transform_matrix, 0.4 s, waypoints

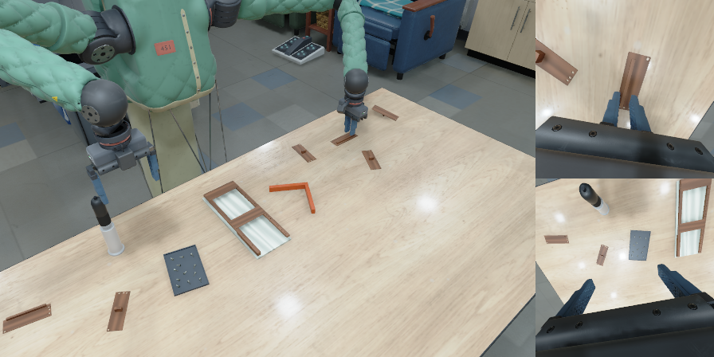R 690 -418 1099, 0 0 -100, 0 100 0, 110. L 565 468 797, 0 0 -100, -100 4 0, 18. Base. Camera 1422 -591 1693, -61 46 -65, 62 78 -2
right matrix: -1.000 -0.001 -0.002 0.690 -0.001 1.000 0.001 -0.418 0.002 0.001 -1.000 1.099; gripper: 0.110
left matrix: -0.044 -0.999 -0.001 0.565 -0.999 0.044 -0.002 0.468 0.002 0.001 -1.000 0.797; gripper: 0.018
base: 0.000 0.000 0.000

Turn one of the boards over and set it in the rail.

right matrix: -1.000 0.000 -0.002 0.690 0.000 1.000 0.003 -0.418 0.002 0.003 -1.000 1.100
left matrix: -0.044 -0.999 0.001 0.565 -0.999 0.044 0.002 0.468 -0.002 -0.001 -1.000 0.776
